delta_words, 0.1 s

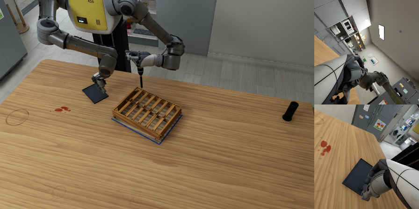R -325 1004 1050, 5 99 -13, -64 13 75, 0, tips 18 41 122, 19 60 124, 6 47 80, -11 43 72. L -148 749 1080, -83 -18 53, 51 14 85, 0, tips 25 -83 120, 25 -85 101, 5 -35 63, -12 -32 58. Base. Camera 1816, -1 73 68, 100 1 0

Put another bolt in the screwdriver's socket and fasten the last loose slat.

R right 0t500500500i500500500m500500500r500500500 L right 0 tipaway 0t503487489i500507499m500496498r500497497 B500500500
